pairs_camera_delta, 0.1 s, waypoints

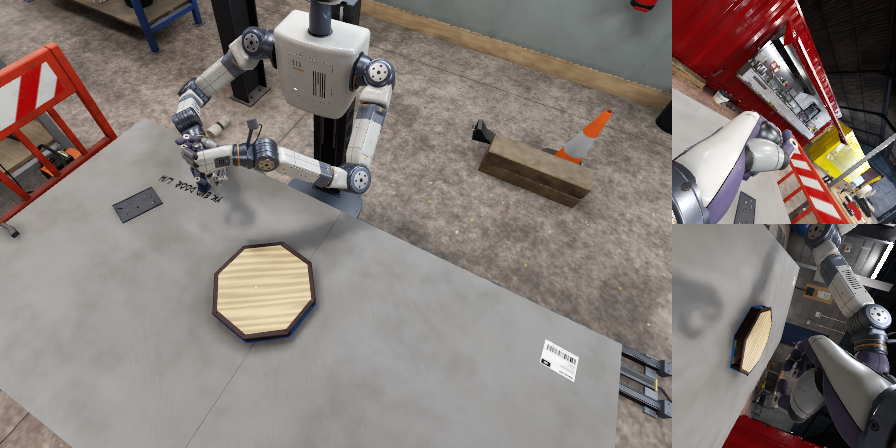R -405 -118 1075, -17 98 -11, 98 17 -6, 5, tips 18 33 106, 18 62 108, 7 43 74, -10 40 65, -21 39 59. L -411 -214 898, -89 -42 16, 42 -66 63, 0, tips 37 -65 102, 20 -35 72, 5 -33 72, -9 -29 69, -21 -28 67. Base. Camera 1048, 5 -54 -84

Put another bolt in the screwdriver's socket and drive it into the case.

R: position x=-18 y=-1 z=+9 rotation rx=+9.1 ry=+4.6 rz=+2.9 grip=+1 thumb thumb_x=+0 thumb_y=+0 thumb_z=+0 index index_x=+0 index_y=-1 index_z=+0 middle middle_x=+0 middle_y=+0 middle_z=+0 ring ring_x=+0 ring_y=+0 ring_z=+1 little little_x=+0 little_y=+0 little_z=+1 | L: position x=+35 y=+34 z=-8 rotation rx=+0.0 ry=+0.7 rz=+0.4 thumb thumb_x=-3 thumb_y=-9 thumb_z=-5 index index_x=+2 index_y=-8 index_z=-17 middle middle_x=-1 middle_y=-11 middle_z=-17 ring ring_x=-1 ring_y=-11 ring_z=-18 little little_x=-2 little_y=-13 little_z=-22 | base forward=+0 left=+0 turn_left=+0.0
